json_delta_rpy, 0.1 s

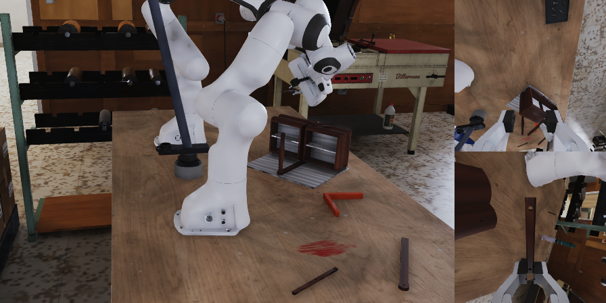R 460 205 254, -55 55 -63, -34 54 77, 8. L 430 410 351, 7 -9 -99, 99 -14 8, 38. Camera -231 -1581 674, 22 91 -34, 98 -22 3

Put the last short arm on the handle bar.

{"right": {"position": {"x": -1.8, "y": -7.6, "z": -4.0}, "rotation": {"roll": -1.6, "pitch": -5.6, "yaw": 3.3}, "grip": 0.00}, "left": {"position": {"x": -6.9, "y": 22.2, "z": -2.1}, "rotation": {"roll": -0.3, "pitch": 0.7, "yaw": 6.4}, "grip": 0.75}}
